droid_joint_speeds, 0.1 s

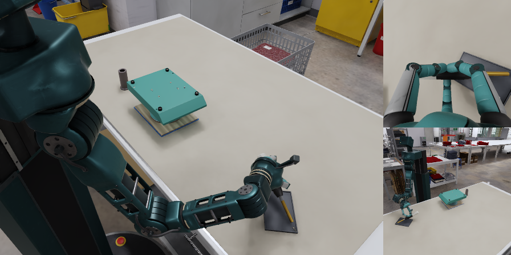R joints -16 18 101 71 -74 103, 507 311 84, 30 64 -71, 17 -76 -62, 16, tips 0 -9 144, 6 4 144, -29 17 153. Torso joints 546. Base. Camera 450 -329 813, -25 70 -67, 94 33 1

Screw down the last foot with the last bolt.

[0.04, 0.00, -0.03, 0.03, -0.02, -0.03, 0.99, 0.000, 0.000, 0.000, 0.000, 0.000, 0.000, 0.000, 0.000, 0.000, 0.000, 0.000, 0.000, 0.00]
